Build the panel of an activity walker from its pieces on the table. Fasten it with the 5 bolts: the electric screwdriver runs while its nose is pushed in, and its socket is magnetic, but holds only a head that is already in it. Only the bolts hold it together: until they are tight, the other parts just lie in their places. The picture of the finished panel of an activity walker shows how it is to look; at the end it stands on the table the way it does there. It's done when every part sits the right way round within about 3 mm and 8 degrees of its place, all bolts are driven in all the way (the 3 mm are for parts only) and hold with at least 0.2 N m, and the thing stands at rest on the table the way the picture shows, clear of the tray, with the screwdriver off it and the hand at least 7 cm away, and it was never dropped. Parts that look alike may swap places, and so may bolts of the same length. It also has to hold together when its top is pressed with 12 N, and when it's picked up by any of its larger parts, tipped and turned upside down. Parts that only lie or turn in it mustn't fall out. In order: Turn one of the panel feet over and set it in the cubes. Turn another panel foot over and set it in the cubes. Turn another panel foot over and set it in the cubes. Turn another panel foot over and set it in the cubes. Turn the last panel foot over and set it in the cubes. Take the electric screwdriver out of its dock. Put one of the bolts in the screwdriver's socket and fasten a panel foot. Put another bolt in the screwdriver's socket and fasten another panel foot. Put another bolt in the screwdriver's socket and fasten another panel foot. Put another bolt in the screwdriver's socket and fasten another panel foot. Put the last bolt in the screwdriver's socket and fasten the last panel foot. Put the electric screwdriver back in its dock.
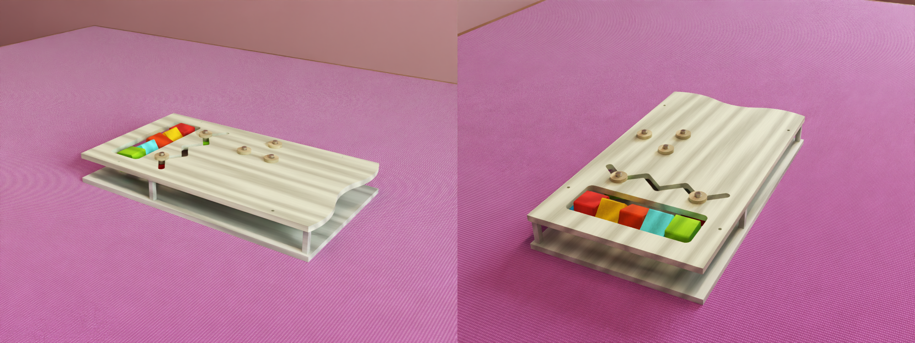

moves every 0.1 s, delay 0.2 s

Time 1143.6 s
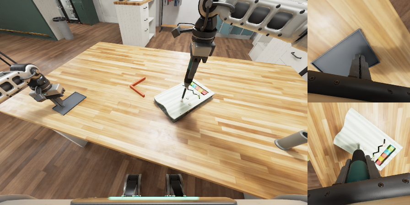C550 R536565342499600501517499599034e592519297 L373615340501600500404500471002e381550269 E500550

R500506499
R501506499
R502505499
R502505500
hold
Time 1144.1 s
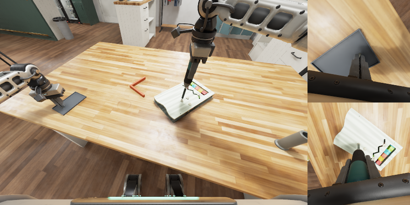C550 R536565342499600501517499599034e593519296 L373615340501600500404500471002e381550269 E500550

R501505501
hold
R500506500
hold
hold
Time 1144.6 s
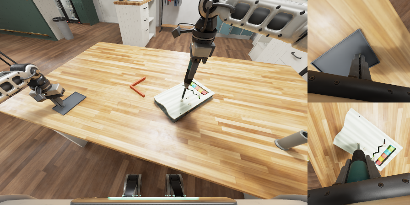C550 R536565342499600501517499599034e593519297 L373615340501600500404500471002e381550269 E500550

hold
hold
hold
Re499520503
hold
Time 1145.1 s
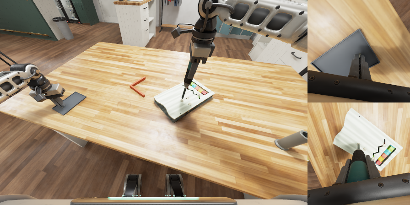C550 R536565342499600501517499599034e592519297 L373615340501600500404500471002e381550269 E500550

hold
hold
hold
R501506501
R501506501
